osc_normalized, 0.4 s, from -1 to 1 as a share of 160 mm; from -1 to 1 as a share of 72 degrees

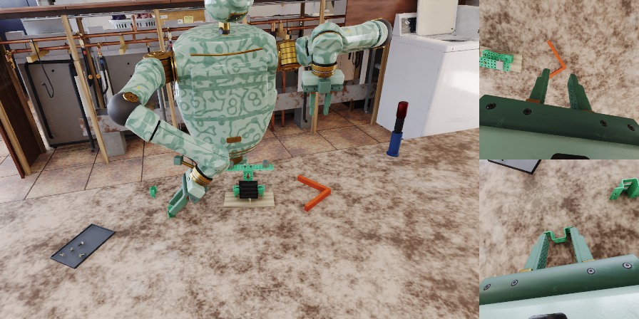R 436 -251 793, 0 -71 -71, -100 0 1, 37. L 405 228 1041, -13 3 -99, 24 97 0, 31. Base. Camera 1249 -181 1392, -86 16 -49, 21 98 -5

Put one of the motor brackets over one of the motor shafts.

[0.000, 0.004, -0.081, 0.000, 0.000, 0.000, 0.33, 0.000, 0.000, 0.000, 0.000, 0.000, 0.000, 0.44, 0.000, 0.000, 0.000]
